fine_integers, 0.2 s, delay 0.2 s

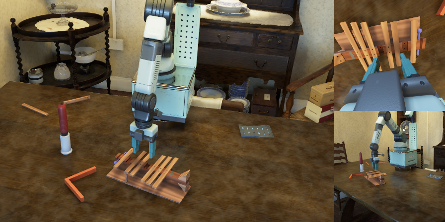R 418 15 105, 1 2 -100, -24 -97 -2, 60. Camera 1684 339 1072, -84 -16 -51, -21 98 4
41819,1549,10474,-30995,3836,-154,6000

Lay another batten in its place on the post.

41713,1263,10657,-31000,3836,-149,6400
